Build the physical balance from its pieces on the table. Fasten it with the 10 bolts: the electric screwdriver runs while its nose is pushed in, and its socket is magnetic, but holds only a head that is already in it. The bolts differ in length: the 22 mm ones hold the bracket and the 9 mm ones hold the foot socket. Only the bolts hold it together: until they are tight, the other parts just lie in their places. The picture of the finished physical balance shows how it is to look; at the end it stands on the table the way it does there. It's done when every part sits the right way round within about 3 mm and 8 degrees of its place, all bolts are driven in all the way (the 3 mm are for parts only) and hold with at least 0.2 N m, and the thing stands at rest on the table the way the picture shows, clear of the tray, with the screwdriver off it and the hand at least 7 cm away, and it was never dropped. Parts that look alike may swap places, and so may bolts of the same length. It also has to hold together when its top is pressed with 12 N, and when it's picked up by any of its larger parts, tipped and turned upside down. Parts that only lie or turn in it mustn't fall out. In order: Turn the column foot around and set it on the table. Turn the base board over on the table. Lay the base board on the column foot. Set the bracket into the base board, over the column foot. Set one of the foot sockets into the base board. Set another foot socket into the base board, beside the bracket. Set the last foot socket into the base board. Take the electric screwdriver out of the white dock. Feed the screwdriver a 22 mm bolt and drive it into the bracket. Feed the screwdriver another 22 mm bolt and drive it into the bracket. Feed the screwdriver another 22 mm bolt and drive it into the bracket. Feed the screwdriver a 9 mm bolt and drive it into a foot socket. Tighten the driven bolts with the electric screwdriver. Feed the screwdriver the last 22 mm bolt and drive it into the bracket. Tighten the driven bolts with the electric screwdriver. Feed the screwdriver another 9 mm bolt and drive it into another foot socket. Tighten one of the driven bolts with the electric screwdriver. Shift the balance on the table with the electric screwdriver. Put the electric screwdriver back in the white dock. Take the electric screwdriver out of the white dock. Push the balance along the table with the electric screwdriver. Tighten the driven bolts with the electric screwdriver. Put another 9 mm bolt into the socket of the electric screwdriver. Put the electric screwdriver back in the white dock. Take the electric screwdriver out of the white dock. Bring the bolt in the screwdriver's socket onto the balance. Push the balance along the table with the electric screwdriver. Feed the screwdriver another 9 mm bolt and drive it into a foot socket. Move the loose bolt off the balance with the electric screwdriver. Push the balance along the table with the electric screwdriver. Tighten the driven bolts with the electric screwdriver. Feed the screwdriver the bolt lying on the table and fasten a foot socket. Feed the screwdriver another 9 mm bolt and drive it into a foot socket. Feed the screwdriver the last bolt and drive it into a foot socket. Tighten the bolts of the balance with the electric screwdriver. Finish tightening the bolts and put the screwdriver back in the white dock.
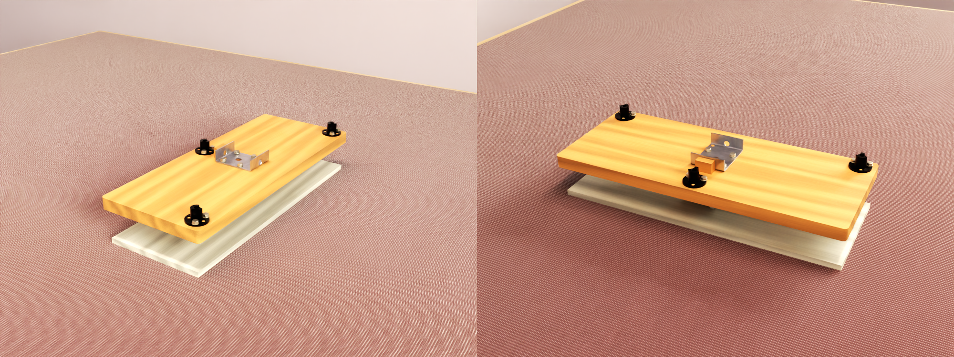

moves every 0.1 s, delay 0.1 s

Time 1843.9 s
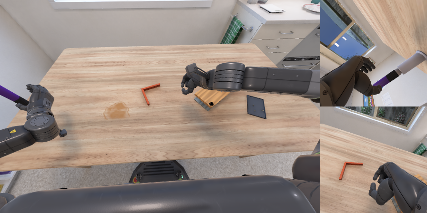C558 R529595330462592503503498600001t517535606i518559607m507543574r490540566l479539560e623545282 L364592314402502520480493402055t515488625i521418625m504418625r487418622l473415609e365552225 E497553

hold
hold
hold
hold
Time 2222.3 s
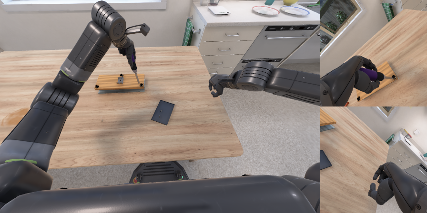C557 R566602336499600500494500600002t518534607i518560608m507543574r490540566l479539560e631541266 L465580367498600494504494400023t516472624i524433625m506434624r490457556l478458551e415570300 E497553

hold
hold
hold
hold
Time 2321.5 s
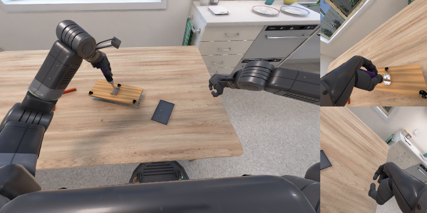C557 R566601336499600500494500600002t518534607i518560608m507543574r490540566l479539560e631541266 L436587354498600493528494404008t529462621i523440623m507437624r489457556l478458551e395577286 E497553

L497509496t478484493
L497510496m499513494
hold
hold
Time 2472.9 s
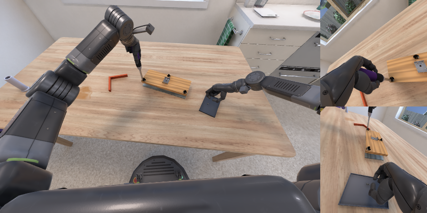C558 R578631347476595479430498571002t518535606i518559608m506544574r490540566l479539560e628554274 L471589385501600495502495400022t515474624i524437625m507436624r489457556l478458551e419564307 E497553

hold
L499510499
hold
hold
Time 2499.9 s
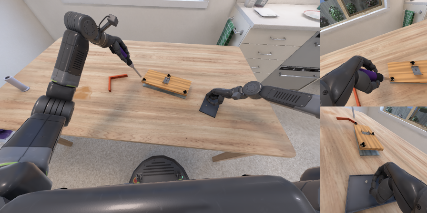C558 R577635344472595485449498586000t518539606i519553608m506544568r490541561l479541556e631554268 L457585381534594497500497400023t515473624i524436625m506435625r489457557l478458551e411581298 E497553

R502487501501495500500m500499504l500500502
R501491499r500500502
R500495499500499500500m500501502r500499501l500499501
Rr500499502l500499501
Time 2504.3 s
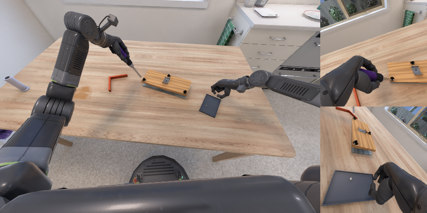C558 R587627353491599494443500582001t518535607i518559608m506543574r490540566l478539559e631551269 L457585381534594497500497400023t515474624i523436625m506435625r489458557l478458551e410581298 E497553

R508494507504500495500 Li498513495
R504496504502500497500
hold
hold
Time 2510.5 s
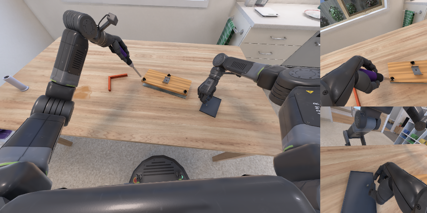C558 R570630342517595474420497440001t518535607i518559608m506543574r490540566l478539559e601559304 L457584381534594497500497400023t515474624i523436625m506435625r489457557l478458551e411581298 E497553

R500499499
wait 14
Lt502476492
hold
hold
hold
hold
hold
hold
hold
hold
hold
hold
hold
hold
R500499499500499500500
R500501498500496500500
R501505498500492500500
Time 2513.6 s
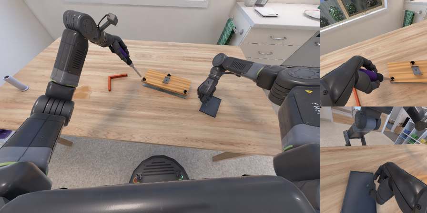C558 R571630342517595474420498440001t518535607i518559608m506543574r490540566l478539559e600559304 L457584381534594497500497400023t515474624i523436625m506435625r489457557l478458551e411581298 E497553

R501509497500486500500
R501512497500482500500e484504508
R501513497500483500500
R501512498501488500500
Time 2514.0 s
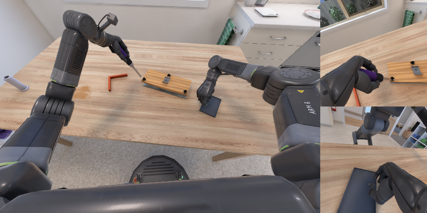C558 R571635341522595478434497425001t518535607i518559608m506543574r490540566l478539559e595561307 L457584381534594497500497400023t515474624i523436625m506435625r489457557l478458551e411581298 E497553

R501509498
R501505499500498500500
hold
R500500499
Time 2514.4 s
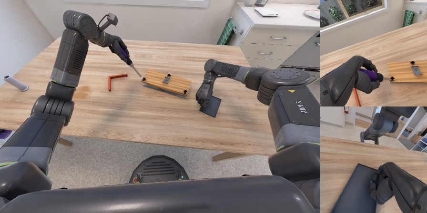C558 R572638341523595480440498420001t518535607i518559608m506543574r490540566l478539559e594562307 L457584381534594497500497400023t515474624i523436625m506435625r489457557l478458551e411581298 E497553

hold
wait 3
R500499498
hold
hold
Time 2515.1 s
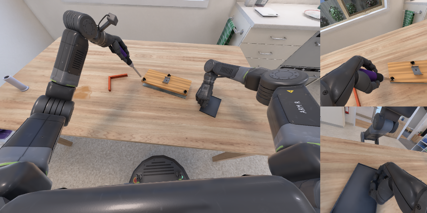C558 R572639341523595479440497420001t518535607i518559608m506543574r490540566l478539559e594563307 L457584381535594497500497400023t515474624i523436625m506435625r489457557l478458551e411581298 E497553

R500500499
R500501499
R499501499
R499501498
R500501498
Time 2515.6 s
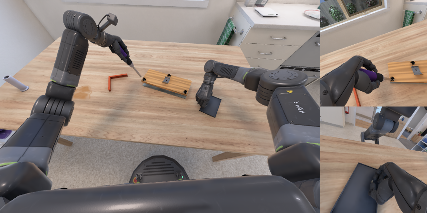C558 R572639341523595479440497420001t518535607i518559608m506543574r490540566l478539559e594563307 L457584381534594497500497400023t515474624i523436625m506435625r489457557l478458551e411581298 E497553

hold
R500498499
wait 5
R500499499
R500501499
Rt499503500i500497500
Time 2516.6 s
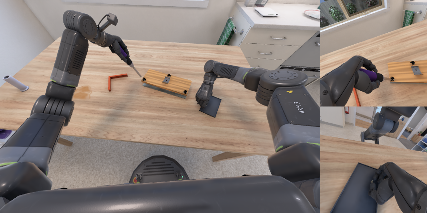C558 R572640341523595479440497420001t518535606i518559608m506543574r490540566l478539559e594563307 L457584381535594497500497400023t515474624i523436625m506435625r489457557l478458551e411581298 E497553

R500501498t500504500i501495500
Ri501495500
Ri501495500
Ri500496500
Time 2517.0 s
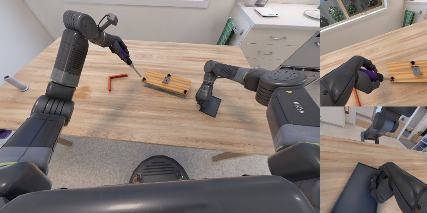C558 R572640341523595480440497420000t518539606i519554608m506543574r490540566l478539559e594563308 L457584381535594497500497400023t515474624i523436625m506435625r489457557l478458551e411581298 E497553

Rt499502501
Rt499503501
Rt499504500
Rt500501499i501497498
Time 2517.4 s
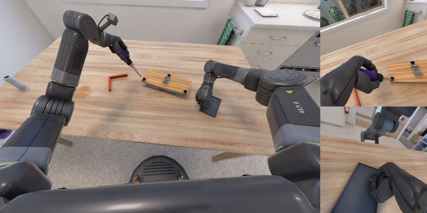C558 R572640341523595480440497420000t518541606i519552609m506543574r490540566l478539559e594563308 L457584381535594497500497400023t515474624i523436625m506435625r489457557l478458551e411581298 E497553

R499498499t500502498i501495497m500500497r500500497l501500498
R499494498
R499491499m500500497r500500497l501500497
R500491499m500500497r500500497
R499493499m500500497r500500497l500500498
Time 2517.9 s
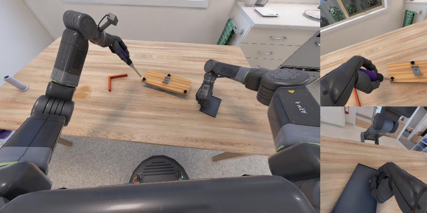C558 R572638341523595480440497420000t518540606i519551608m506543571r490540563l479540557e594562307 L457584381535594497500497400023t515474624i523436625m506435625r489457557l478458551e411581297 E497553

R499495499m500500497l500500498
R499496499r500501498l500501498
Rm500501498
hold
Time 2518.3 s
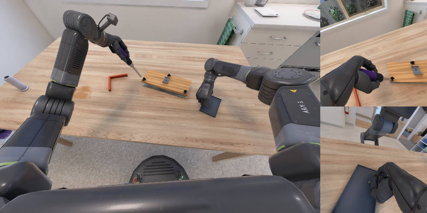C558 R572636341523595479440497420000t518540606i519551608m507543567r490540560l479540554e595562307 L457584381535594497500497400023t515474624i523436625m506435625r489457557l478458551e411581298 E497553

Rr499501499
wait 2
R500498499
R500495499
R499491500502500501500
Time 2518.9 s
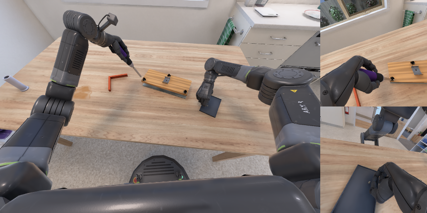C558 R572636341523595479440497420000t518540606i519551608m507544566r490542559l479541554e595561307 L457584381534594497500497400023t515474624i523436625m506435625r489457557l478458551e411581298 E497553

R495487502504500504500
R491484504506500507500t500502499i500497498m500500501r500500501 Lt501475492
R487482506508500509500t500500499i500501499m500499503r500500502l500500502
R485481508509500510500t500497500i499505500m500499504r500499505l500499504
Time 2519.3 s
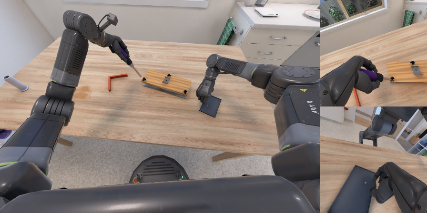C558 R569631343517597485440498420000t518540606i519551608m507544567r490541559l479541554e598559306 L457584381535594497500497400023t515474624i523436625m506435625r489457557l478458551e411581298 E497553

R484483508510500511500t500496500i499507500r500500504
R486487507509500510500t500496501m500500502r500501503
R490492505506500508500i500504500m500500502r500500502l500500502e504495498
R495495503504501505500i500502500m500500502
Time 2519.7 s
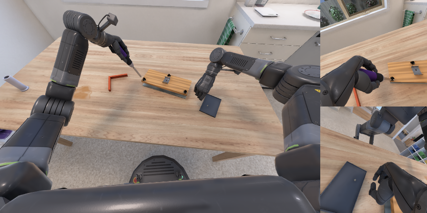C558 R563626347504600498441500420000t517536606i518558608m507543571r490541564l478540558e602556303 L457584381535594497500497400023t515474624i523436625m506435625r489457557l478458551e411581298 E497553

R498497501m500500502
Rm499500502r500499501l501499501
hold
Rm500500501
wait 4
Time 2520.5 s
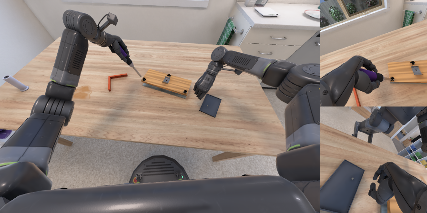C558 R562625348500600500440500420002t518535607i518560608m506543574r490540566l479539560e603555303 L457584381534594497500497400023t515474624i523436625m506435625r489457557l478458551e411581298 E497553

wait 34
R500499498500504500500
R500499498500510500500
R502500497500519500500
R503501496501526501500 Lm500510496
R504501495501529501500
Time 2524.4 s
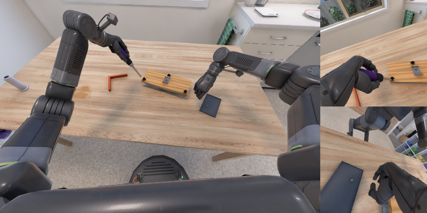C558 R562625347501600500430500429002t518535607i518560608m506543574r490540566l479539560e606555301 L457584381535594497500497400023t515474624i523436625m506435625r489457557l478458551e411581297 E497553

R503500495501530500500e523497479
R503499496501530499500
R503499496501530498500t500499500
R503499496501530497500
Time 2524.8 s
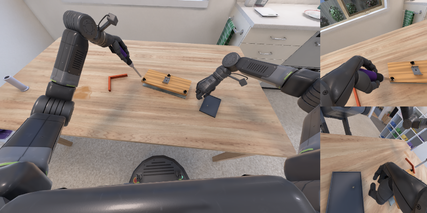C558 R563626346501600501407501463002t518535607i518560608m506543574r490540566l479539560e616555292 L457584381535594497500497400023t515474624i523436625m507435625r489457557l478458551e410581298 E497553

R502499497501530495500
R502499497501530494500e512489485
R502498497500530493500
R502497497499530493500
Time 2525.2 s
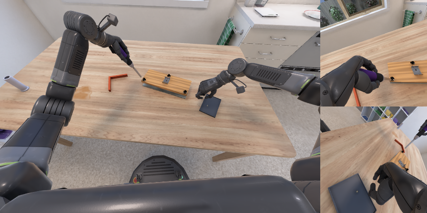C558 R565626345508600500400508504002t517534607i518560608m506543574r490540566l479539560e622552284 L457584381534594497500497400023t515474624i523436625m507435625r489457557l478458551e411581298 E497553

R502498497497530492500
R503498498497530493500
R502498498496530494500e499489501
R503499498496530495500
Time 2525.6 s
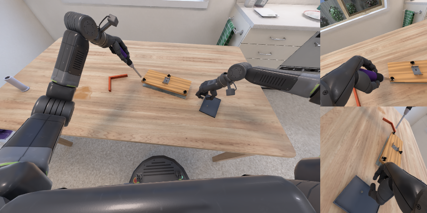C558 R567626344517598490415520548002t517534607i518560608m506543574r490540566l479539560e624547282 L457585381534594497500497400023t515474624i523436625m507435625r489457557l478458551e411581298 E497553

R503499498496530497500
R504500497497531499500 Lt502475492
R505500497498530500500i500501500
R505501496500530501500
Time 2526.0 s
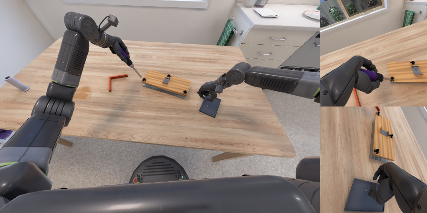C558 R568627344514597479438525574002t517534607i518560608m506543574r490540566l479539560e625546281 L457585381534594497500497400023t515474624i523436625m507435625r489457557l478458551e411581298 E497553

R504501496502530502500e505499493
R505501495504530503500
R504502496505530503500
R504502496506531503500
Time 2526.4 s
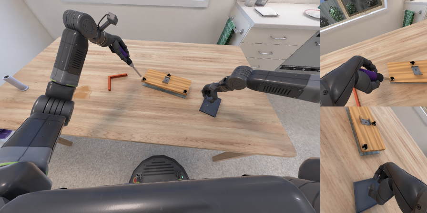C558 R570627342503597477473523594003t517534607i518561608m506543574r490540566l479539560e627545278 L457584381534594497500497400023t515474624i523436625m507435625r489457557l478458551e411581298 E497553

R504503495507531502500t500499500
R505502494508531501500
R504503495508531500500
R503503495508531499500e495505509
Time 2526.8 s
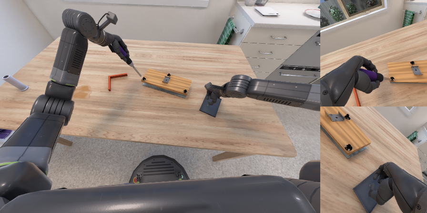C558 R572628341492599488514513598004t517533606i518561608m506543574r490540566l479539560e629548274 L457583381534594497500497400023t515474624i523436625m507435625r489457557l478458551e411580298 E497553

R502503495507530499500
R503502495506530499500
R503503495504531499500
R503502496502530499500e486504521
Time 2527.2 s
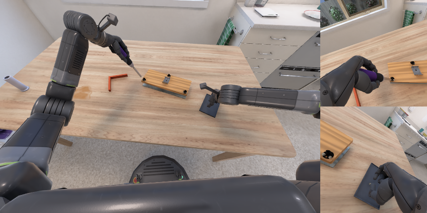C558 R573630340491600501554504584004t517533607i518561608m506543574r490540566l479539560e626551279 L457584381534594497500497400023t515474624i523436625m507435625r489457557l478458551e411581298 E497553

R503502496500529500500
R502507498499523501500
R500516498499515501500
R500519498500507500500
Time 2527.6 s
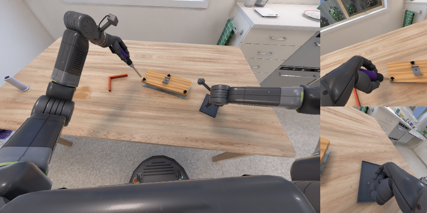C558 R575632339492600506582503558004t517533607i518561608m506543574r490540566l479539560e621554286 L457585381534594497500497400023t515474624i523436625m507435625r489457557l478458551e411581298 E497553

R500515498
R501509499
R502505500
R503502501
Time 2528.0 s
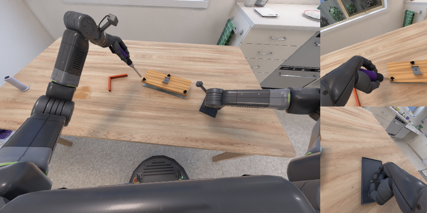C558 R575639338492600506585503552004t517533607i518561608m506543574r490540566l479539560e619557288 L457584381534594497500497400023t515474624i523436625m507435625r489457557l478458551e411581298 E497553

R504499502
R504498502
R504498503
R505499502
